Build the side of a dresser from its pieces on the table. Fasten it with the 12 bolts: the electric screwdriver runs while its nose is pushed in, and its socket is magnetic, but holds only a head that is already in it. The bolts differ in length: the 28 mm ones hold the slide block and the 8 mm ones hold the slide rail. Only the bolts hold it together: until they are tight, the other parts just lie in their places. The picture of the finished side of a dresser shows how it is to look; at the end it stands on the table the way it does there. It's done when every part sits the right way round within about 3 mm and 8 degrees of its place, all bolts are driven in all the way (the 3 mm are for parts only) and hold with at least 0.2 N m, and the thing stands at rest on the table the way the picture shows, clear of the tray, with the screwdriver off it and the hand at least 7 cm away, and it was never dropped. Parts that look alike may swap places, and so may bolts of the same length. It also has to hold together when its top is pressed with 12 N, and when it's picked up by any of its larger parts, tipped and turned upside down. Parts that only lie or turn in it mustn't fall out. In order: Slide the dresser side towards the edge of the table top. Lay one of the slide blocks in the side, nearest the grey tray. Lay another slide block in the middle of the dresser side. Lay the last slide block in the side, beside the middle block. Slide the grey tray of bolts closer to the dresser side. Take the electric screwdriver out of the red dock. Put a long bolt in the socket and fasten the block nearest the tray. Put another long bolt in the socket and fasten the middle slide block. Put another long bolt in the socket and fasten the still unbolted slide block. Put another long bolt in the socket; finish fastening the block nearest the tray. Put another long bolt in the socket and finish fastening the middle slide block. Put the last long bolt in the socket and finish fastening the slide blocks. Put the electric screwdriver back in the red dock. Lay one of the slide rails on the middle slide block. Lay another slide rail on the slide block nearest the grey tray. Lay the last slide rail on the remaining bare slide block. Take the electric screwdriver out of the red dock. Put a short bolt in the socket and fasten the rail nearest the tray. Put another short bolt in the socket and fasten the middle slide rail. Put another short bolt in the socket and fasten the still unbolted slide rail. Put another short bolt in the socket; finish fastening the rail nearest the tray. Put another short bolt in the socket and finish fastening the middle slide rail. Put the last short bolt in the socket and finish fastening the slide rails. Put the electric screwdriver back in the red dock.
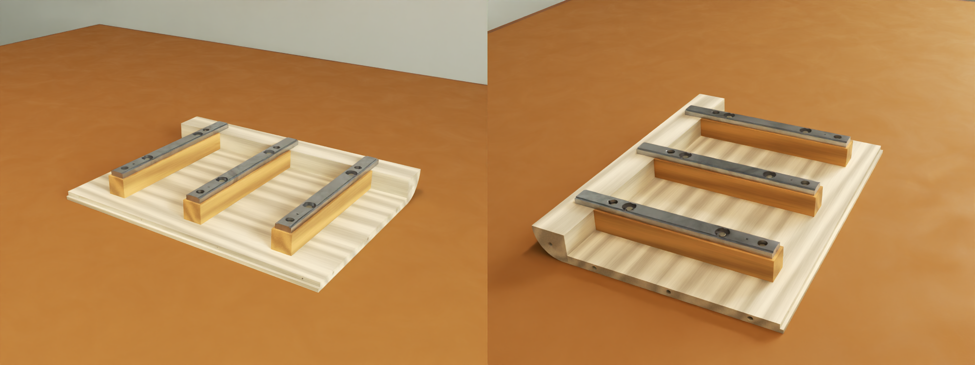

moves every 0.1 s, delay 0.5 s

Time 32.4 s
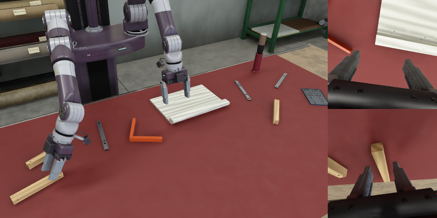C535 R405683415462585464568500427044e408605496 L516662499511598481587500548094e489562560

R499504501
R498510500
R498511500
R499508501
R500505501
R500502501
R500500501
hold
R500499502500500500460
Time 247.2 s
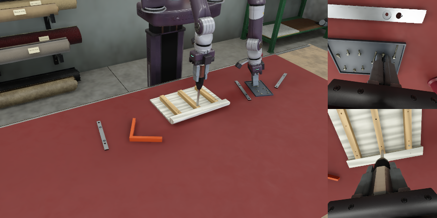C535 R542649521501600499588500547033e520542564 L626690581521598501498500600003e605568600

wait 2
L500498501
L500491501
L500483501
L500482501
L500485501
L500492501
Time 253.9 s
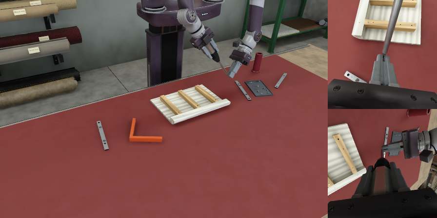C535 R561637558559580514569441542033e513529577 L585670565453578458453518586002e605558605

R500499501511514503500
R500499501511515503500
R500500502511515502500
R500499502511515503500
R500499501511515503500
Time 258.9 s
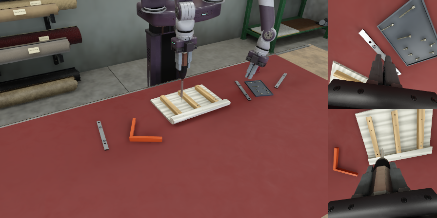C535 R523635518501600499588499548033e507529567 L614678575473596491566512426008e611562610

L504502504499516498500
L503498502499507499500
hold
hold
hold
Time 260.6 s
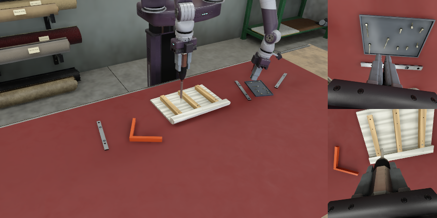C535 R522636514500600500588500548033e507533563 L620680577479598499503500400008e612565609

hold
hold
hold
hold
R500498501
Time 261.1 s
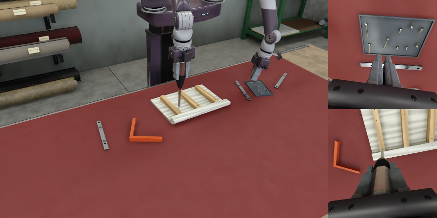C535 R520641508500600500588500548033e506538560 L620680577479598499503500400008e612565609

R500499502
R500500502
hold
R500499501
R500500501
hold
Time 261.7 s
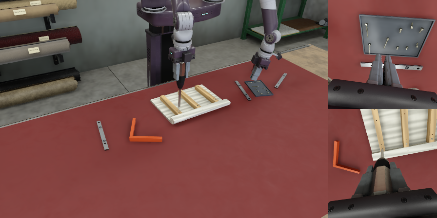C535 R520641508500600500588500548033e507538560 L620680577479598499503500400008e612565609

hold
hold
hold
hold
hold
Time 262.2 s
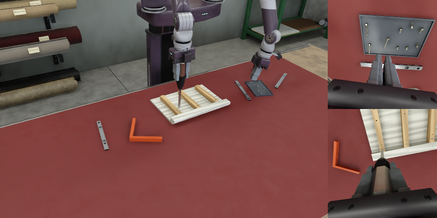C535 R520641508500600499588500548033e507538560 L620680577479598499503500400008e612565609

hold
hold
hold
R500499501
R500496500
R500495500
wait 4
R500498501
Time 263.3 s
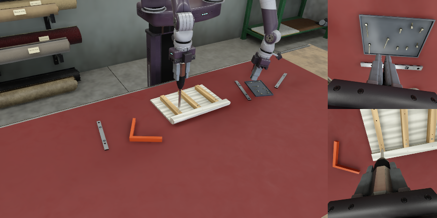C535 R520641508500600500588500548033e507538560 L620680577479598499503500400008e612565609

R500499501
R500500501
R500500502
R500500502
hold
R500500501
hold
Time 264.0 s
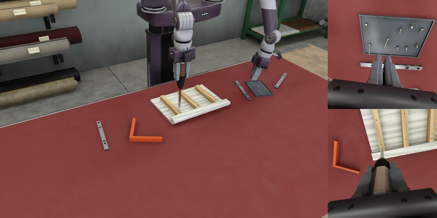C535 R520641508500600500588500548033e507538560 L620680577479598499503500400008e612565609

R500500501
hold
R499499501
hold
hold
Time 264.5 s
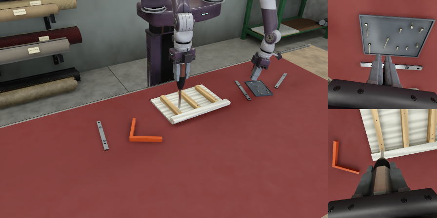C535 R520642508500600500588500548033e507539560 L620680577479598499503500400008e612565609

R500498502
hold
hold
R500500501
R500503501
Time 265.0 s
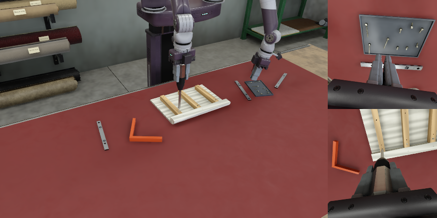C535 R520643508500600500588500548033e507539559 L620680577479598499503500400008e612565609

R500505502
R500505502
R499504502
R499504502
R500504502
R500505502
hold
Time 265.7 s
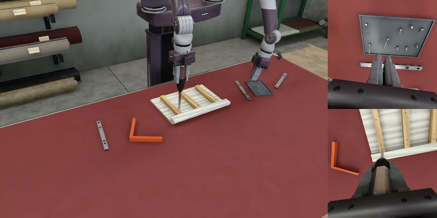C535 R520645508500600500588500548033e507541559 L620680577479598499503500400008e612565609

hold
R499504502
hold
R500504502
hold
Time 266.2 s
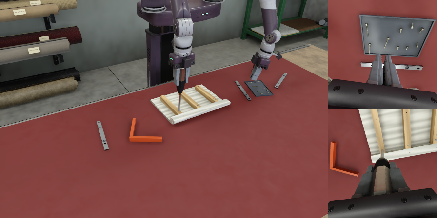C535 R520647508500600499588500548033e507542558 L620680577479598499503500400008e612565609

hold
hold
hold
hold
Re499509502
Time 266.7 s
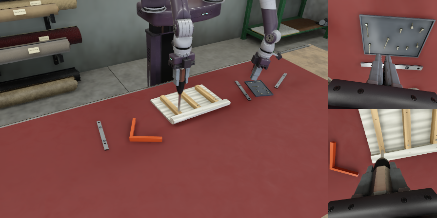C535 R520647508500600499588501548033e507543558 L620680577479598499503500400008e612565609

hold
R499504502
hold
hold
hold
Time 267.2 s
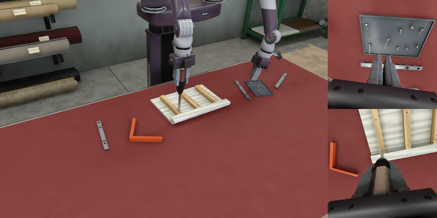C535 R520647508500600499588501548033e507543559 L620680577479598499503500400008e612565609

hold
R499505502
hold
hold
hold
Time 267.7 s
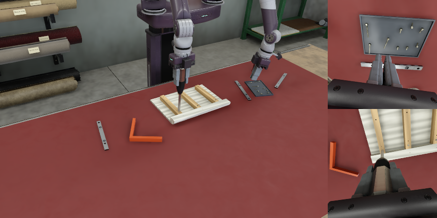C535 R520647508500600499588500548033e507544559 L620680577479598499503500400008e612565609

hold
hold
hold
hold
R500504502
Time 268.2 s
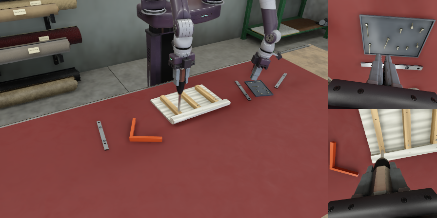C535 R520647508500600499588501548033e507544559 L620680577479598499503500400008e612565609

hold
hold
hold
hold
hold
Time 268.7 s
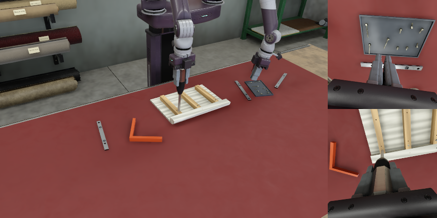C535 R520648508500600499588501548033e507544559 L620680577479598499503500400008e612565609

hold
L500501500500502499500
L503507499500506499500
R499505502 L507512499501509500500
L508513499501509500500
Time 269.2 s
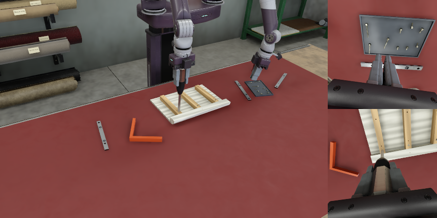C535 R520648508500600499588501548033e507544559 L620680577479598499503500400008e612565609

L506513499500508500500
L504512499499505500500
L502509500
L500505500500501499500
hold
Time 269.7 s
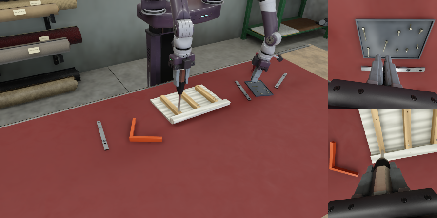C535 R520648508500600499588500548033e507544559 L622684577479598502493501400008e613571608

R500505502
L499499501
hold
L500500501
L500502501
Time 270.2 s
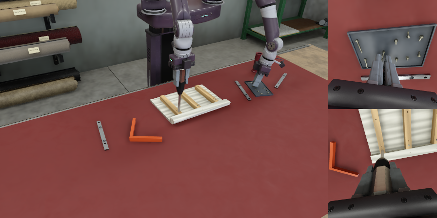C535 R520648508500600499588501548033e507544559 L624689576480598503486501401008e614576608

hold
L499502500
R499505502
L500501500
L500501500
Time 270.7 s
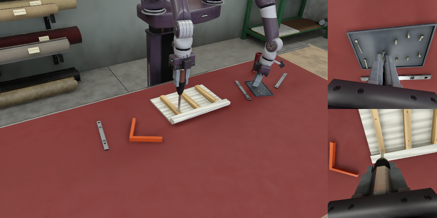C535 R520648508500600499588501548033e507545559 L624689576480598503486501401008e614576608

L500501501
L500501501
L500499500
hold
hold
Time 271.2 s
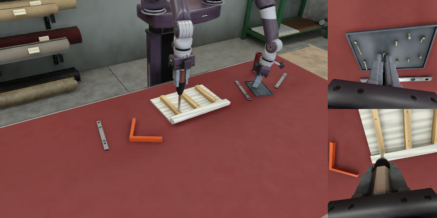C535 R520649508500600499588500548033e507545559 L624690576480598503486501401008e614577608

R500504503
hold
L499499501500500500497
R499504502
hold
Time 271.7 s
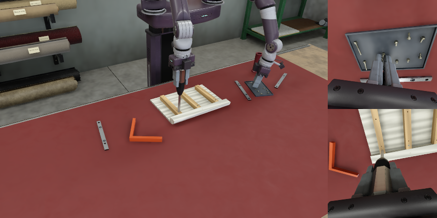C535 R520649508500600499588501548033e507545559 L624691576480598503486501401008e614577608

R500505502 L500500500500500500508
hold
L500499501500500500497
hold
hold
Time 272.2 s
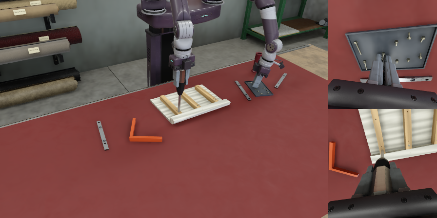C535 R520649508500600499588501548033e507545559 L624690576480598503486501401008e614577608

L499500500
hold
R499505502
hold
hold
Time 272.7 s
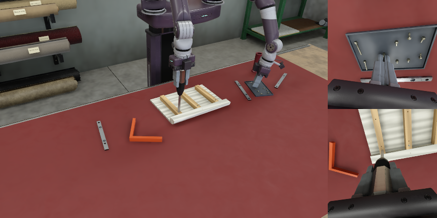C535 R520649508500600499588501548033e507545559 L624690576480598504486501401002e614577608

hold
L500497500
L500490500
L500483500
L500482500
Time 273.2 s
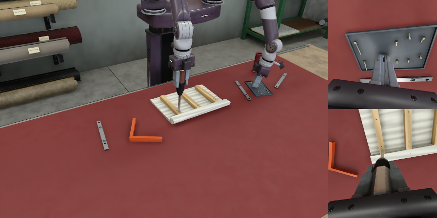C535 R520649508500600499588501548033e507545558 L623691576480598503486501401002e614577608

L500485500
L500492500
hold
hold
hold
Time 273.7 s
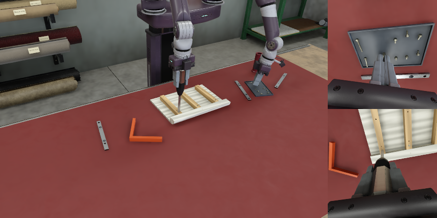C535 R520649508500600499588501548033e507545558 L624685576480598503486500401002e613572608

hold
hold
hold
hold
hold
